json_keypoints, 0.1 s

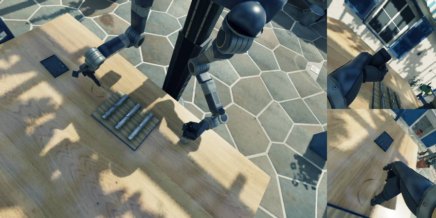R 415 -279 81, -1 19 -98, 3 -98 -19, 72, tips 15 -12 123, 15 106 124, 6 43 74, -10 40 66, -21 39 60. L 334 263 173, 49 -87 -3, -87 -49 -11, 0, tips 35 -61 103, 20 -36 73, 5 -37 75, -10 -33 72, -22 -33 70. Base. Camera 662 270 907, -42 -15 -89, -63 76 17
{"right": {"points": [415.4, -301.5, 198.7, 413.3, -234.2, 89.3, 416.2, -324.1, 72.2], "thumb": [14.6, -12.1, 122.8], "index": [14.9, 105.9, 123.6], "middle": [6.2, 43.2, 74.0], "ring": [-9.7, 40.4, 65.8], "little": [-21.3, 39.4, 59.7]}, "left": {"points": [275.2, 367.5, 176.9, 325.4, 258.1, 172.3, 342.8, 267.8, 174.4], "thumb": [34.6, -61.2, 103.5], "index": [20.0, -36.4, 73.3], "middle": [5.5, -36.9, 74.5], "ring": [-9.8, -33.3, 71.5], "little": [-21.8, -32.8, 70.0]}, "base": [0.0, 0.0, 0.000]}

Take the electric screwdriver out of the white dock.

{"right": {"points": [415.2, -301.4, 198.8, 413.1, -234.3, 89.4, 416.0, -323.7, 72.4], "thumb": [14.6, -12.2, 122.7], "index": [15.0, 105.9, 123.8], "middle": [6.1, 43.2, 74.1], "little": [-21.3, 39.4, 59.8]}, "left": {"points": [273.3, 370.3, 177.9, 324.0, 261.3, 171.6, 341.3, 271.0, 173.7], "thumb": [34.4, -67.5, 99.2], "index": [21.0, -44.4, 59.2], "middle": [5.5, -40.8, 59.4], "ring": [-9.8, -39.2, 54.4], "little": [-21.6, -42.7, 47.9]}, "base": [-0.1, 0.1, 0.001]}
